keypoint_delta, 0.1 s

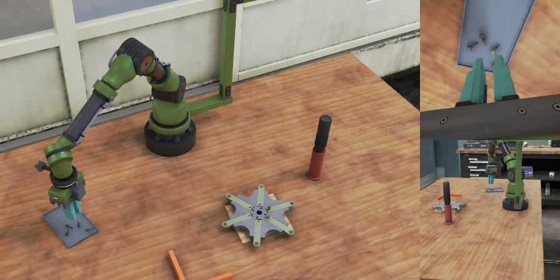R -343 1218 1021, 3 100 0, 39 -1 92, 15. Camera 1290, 2 68 74, 100 -3 0

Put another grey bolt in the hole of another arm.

R493508498494499501491500502
